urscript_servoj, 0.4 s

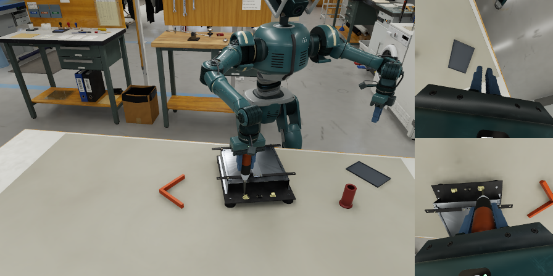R joints 91 41 -101 55 -83 85 13, 577 -371 175, -6 0 -100, 0 -100 0, 34. L joints 63 52 -57 106 77 -105 78, 450 260 207, 0 0 -100, -50 87 0, 10. Torso joints 409. Base. Camera 1366 -694 822, -82 19 -53, 24 97 -2
servoj([1.5797, 0.7210, -1.7545, 0.9573, -1.4443, 1.4900, 0.2246]) # right
rq_move(176) # right
servoj([1.1083, 0.9034, -0.9992, 1.8433, 1.3484, -1.8286, 1.3543]) # left
rq_move(233) # left
set_torso([0.409])
set_base([0.000, 0.000, 0.0000])

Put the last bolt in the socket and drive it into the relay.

servoj([1.5729, 0.7157, -1.7543, 0.9486, -1.4455, 1.4835, 0.2215]) # right
rq_move(255) # right
servoj([1.1078, 0.9043, -0.9990, 1.8441, 1.3485, -1.8281, 1.3542]) # left
rq_move(232) # left
set_base([0.000, 0.000, -0.0005])
